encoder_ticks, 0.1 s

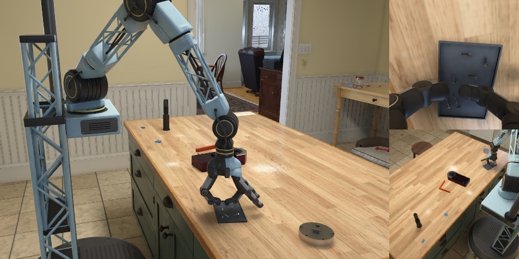R joints 64 48 16 107 -26 29 -15, 454 -495 788, -1 0 -100, 97 -25 -1, 12, tips 0 -19 158, 30 125 157, 0 16 161, -30 121 160. Torso joints 506. Camera -14 -1526 1362, 32 91 -26, 94 -33 0
2772,2591,2231,3267,1751,2381,1877,12,0,-19,158,30,125,157,0,16,161,-30,121,160,506

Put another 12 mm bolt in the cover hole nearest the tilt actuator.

2770,2600,2235,3257,1729,2399,1837,7,0,-18,158,30,125,157,0,13,161,-30,125,157,506
